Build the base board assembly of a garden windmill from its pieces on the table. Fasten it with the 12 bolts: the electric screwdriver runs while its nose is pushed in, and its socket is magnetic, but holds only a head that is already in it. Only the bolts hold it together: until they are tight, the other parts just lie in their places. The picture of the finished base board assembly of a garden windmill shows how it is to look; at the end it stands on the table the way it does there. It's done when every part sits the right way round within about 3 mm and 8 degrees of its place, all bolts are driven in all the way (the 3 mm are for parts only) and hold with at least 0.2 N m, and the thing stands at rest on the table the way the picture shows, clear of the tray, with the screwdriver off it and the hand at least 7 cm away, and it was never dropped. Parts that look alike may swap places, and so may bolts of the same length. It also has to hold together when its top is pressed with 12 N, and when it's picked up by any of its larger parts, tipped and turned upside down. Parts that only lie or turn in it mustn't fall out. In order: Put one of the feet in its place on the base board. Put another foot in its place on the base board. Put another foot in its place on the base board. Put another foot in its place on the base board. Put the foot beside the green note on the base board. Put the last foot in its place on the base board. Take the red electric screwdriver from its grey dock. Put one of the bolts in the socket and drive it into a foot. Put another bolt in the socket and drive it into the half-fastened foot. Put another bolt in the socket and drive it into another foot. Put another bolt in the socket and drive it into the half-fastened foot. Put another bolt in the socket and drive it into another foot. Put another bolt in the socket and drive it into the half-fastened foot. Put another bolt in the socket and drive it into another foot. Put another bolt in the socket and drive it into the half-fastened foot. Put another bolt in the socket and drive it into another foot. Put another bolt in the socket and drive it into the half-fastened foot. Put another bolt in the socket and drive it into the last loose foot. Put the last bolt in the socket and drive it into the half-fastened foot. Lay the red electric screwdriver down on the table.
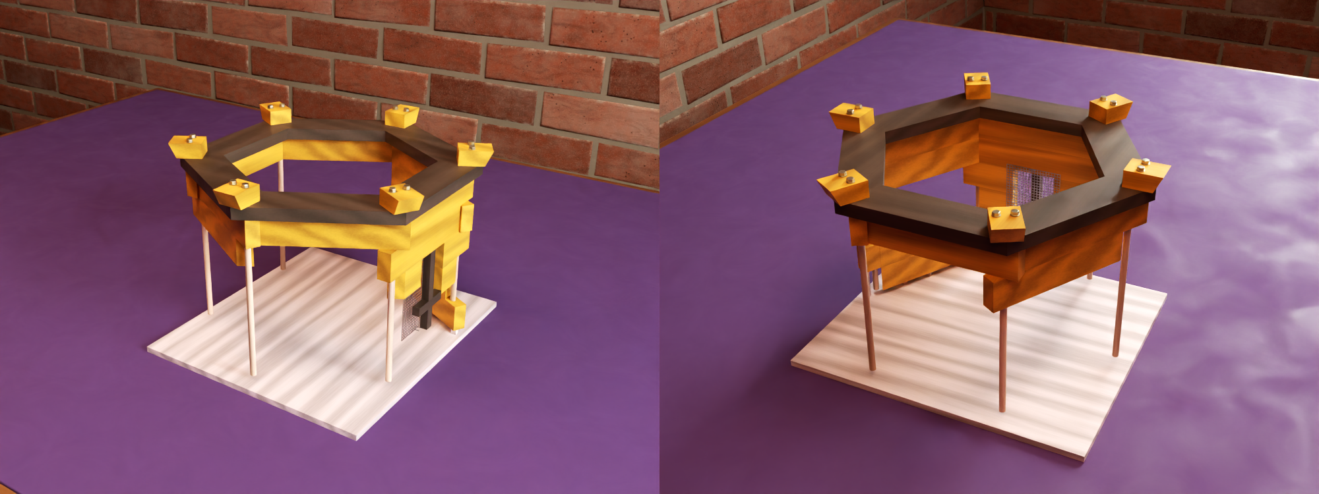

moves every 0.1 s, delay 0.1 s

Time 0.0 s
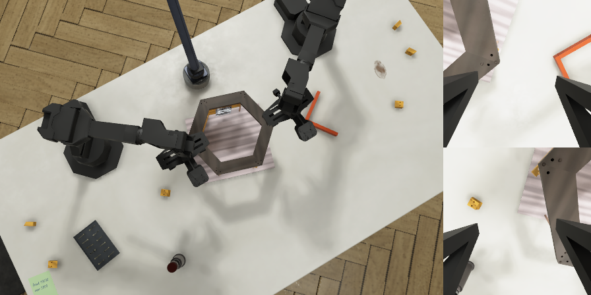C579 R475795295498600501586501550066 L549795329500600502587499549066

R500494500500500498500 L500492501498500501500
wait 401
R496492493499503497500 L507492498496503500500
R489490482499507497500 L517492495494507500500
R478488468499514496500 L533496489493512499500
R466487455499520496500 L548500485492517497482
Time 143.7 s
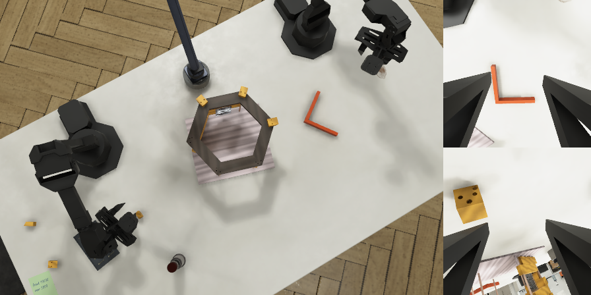C579 R425841259521574563437461567048 L620793374500600496585498448044

R501494508476486541500
R503495501471487537500
R505496497466487534500
R510497493462486528500
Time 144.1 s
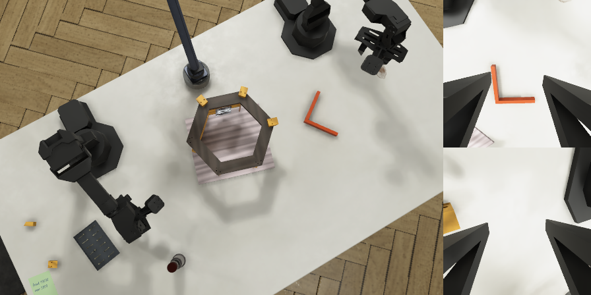C579 R425842264472583548451444567048 L620793374500600496585498448044

R517498489459485523500
R523499488457484517500
R528500488457484511500
R528502489460484505500
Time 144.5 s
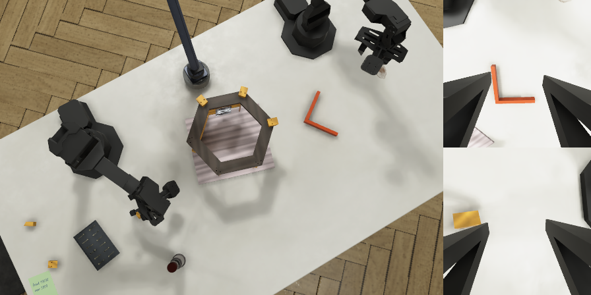C579 R429842262443582506456463582048 L620793374500600496585498448044

R525505488467484500500
R516508488476487498500
R505510488486492498500
R498509490
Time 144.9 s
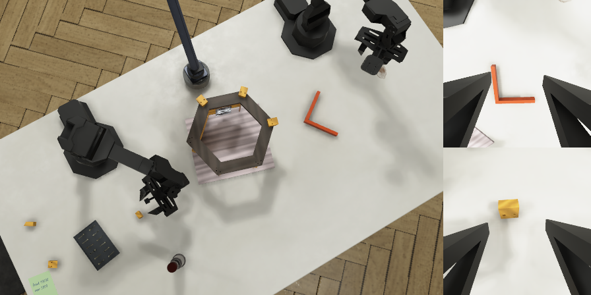C579 R437844259442574465444495583048 L620793374500600496585498448044

hold
R497502496
R498500498499500500500
hold
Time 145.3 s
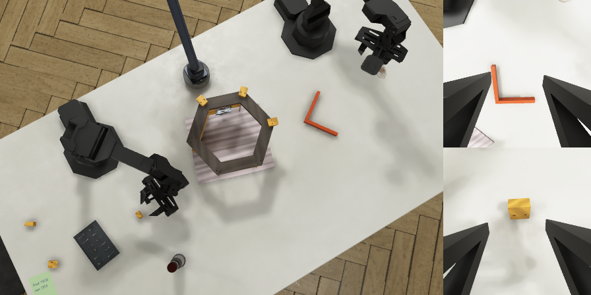C579 R437846257444572460441499581048 L620793374500600496585498448044

hold
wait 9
R498501498
R494507495499500500500
R488514492499500501493
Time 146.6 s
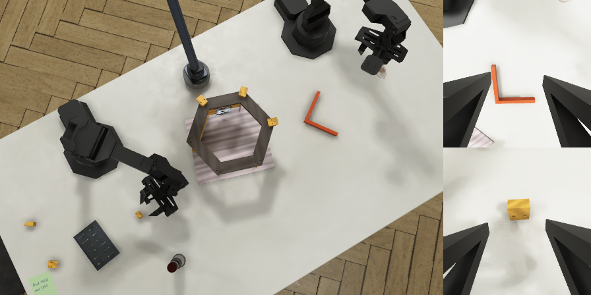C579 R436847257444572459441499581048 L619793374500600496585498448044

R483519488
R481520488499500501491
R484517489
R488512492
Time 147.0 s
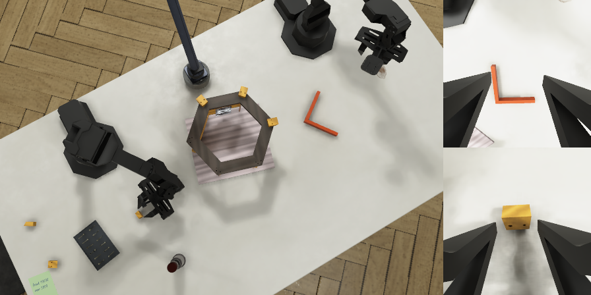C579 R432853254443571459441499581035 L619793374500600496585498448044

hold
R496502497
hold
R499500498499500499465
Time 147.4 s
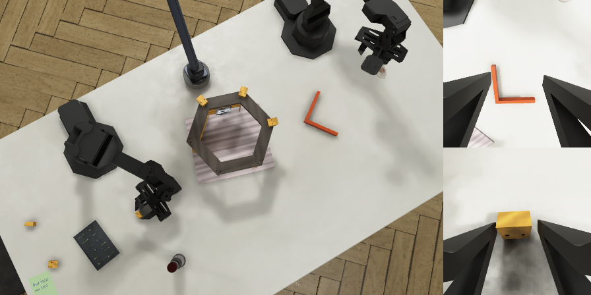C579 R429855253443571459441499581035 L619793374500600496585498448044

hold
hold
hold
hold
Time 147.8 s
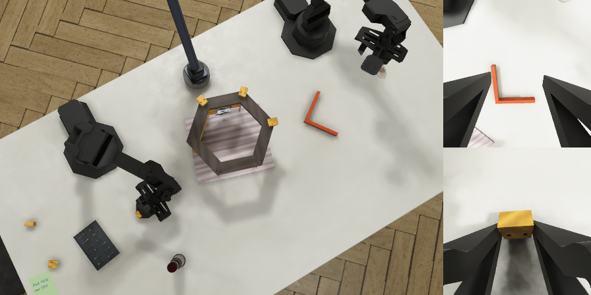C579 R429855253443571459441500581024 L619793374500600496585498448044

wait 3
R500495498
R502483497499501498500
R503472495499501497500
R505466495
R506470495
R505479496
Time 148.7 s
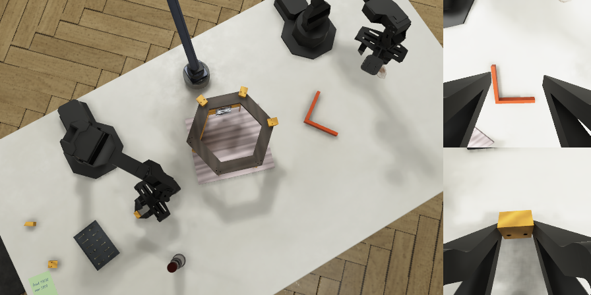C579 R429851252443571459441499581024 L619793374500600496585498448044

hold
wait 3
R504491497498500497500
hold
hold
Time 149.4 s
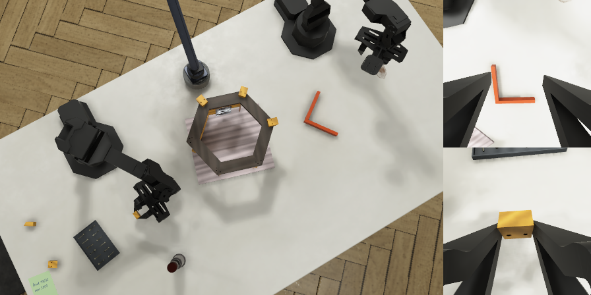C579 R429848252443571459441499581024 L619793374500600496585498448044

hold
R504492497
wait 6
R505486498
R506476499499500495500
R507466509501502490500
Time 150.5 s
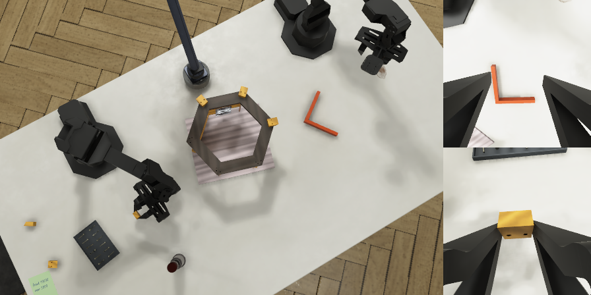C579 R429847252443571459442499581024 L619793374500600496585498448044

R507460524503505482500
R509458540506507473500
R513458553509508466500
R517462560512507463500
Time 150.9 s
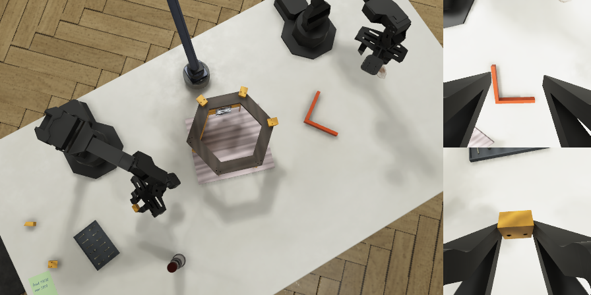C579 R431836260456583466447506584024 L619793374500600496585498448044

R523465562514507461500
R529467560515506461500
R535468557516505461500
R542463552517504461500
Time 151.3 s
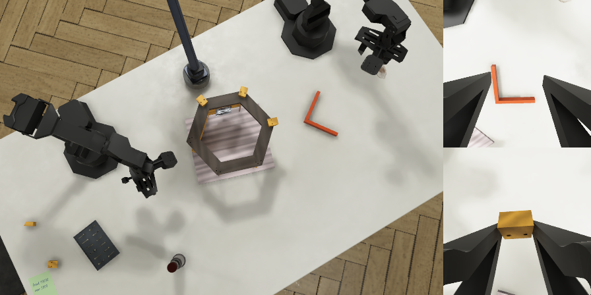C579 R439825279491598482458513590024 L619793374500600496585498448044

R548457546517504461500
R553452541517504462500
R557449537516505463500
R558450534516505465500
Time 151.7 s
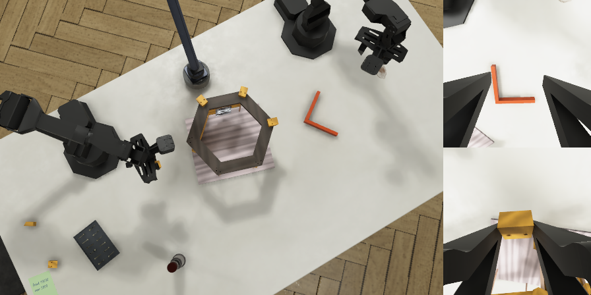C579 R453815294530595500467510594024 L619793374500600496585498448044

R556453531517506468500
R551458527516506471500
R546465523514507475500
R537478519511506482500
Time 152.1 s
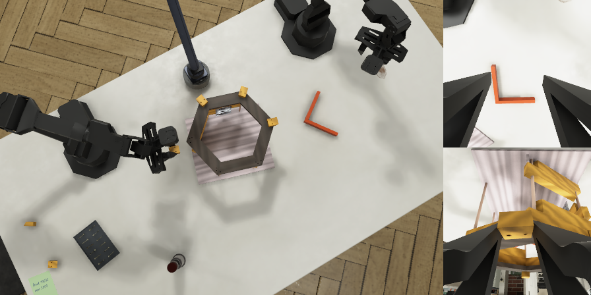C579 R469803303559580513475503597024 L619793374500600496585498448044

R527492516508504488500
R517501512505502493500
R509507509
R505507506
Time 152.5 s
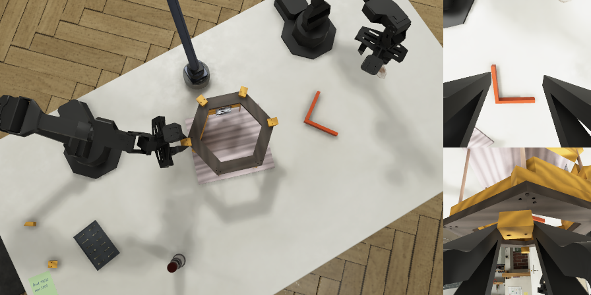C579 R477801308569571516480497598024 L619793374500600496585498448044

R503506505
R502505504
R502504504
R502503503
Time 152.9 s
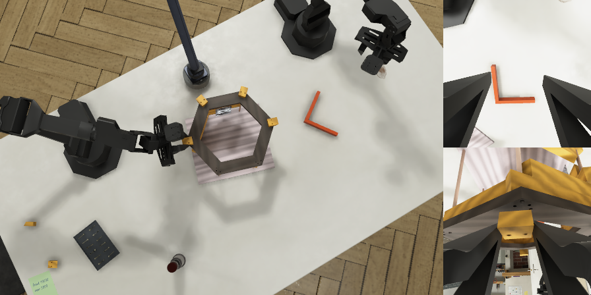C579 R478804309569570516480497598024 L619793374500600496585498448044

hold
hold
hold
hold
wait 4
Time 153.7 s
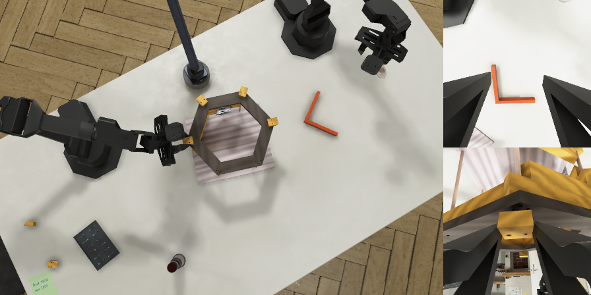C579 R478805309569570516480497598024 L619793374500600496585498448044

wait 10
R501499502
R501500504
R502501505
R502501505
R502501503
R501501502
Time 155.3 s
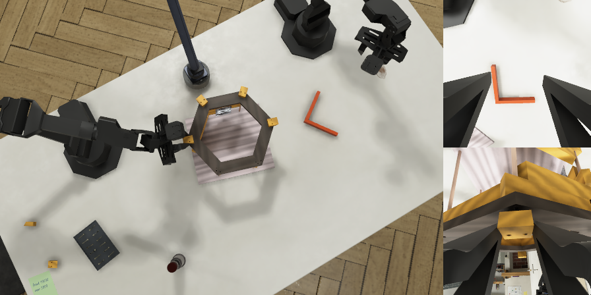C579 R478805311569570517480497598024 L619793374500600496585498448044

R501501501
R501501501
R501501501
R501501502
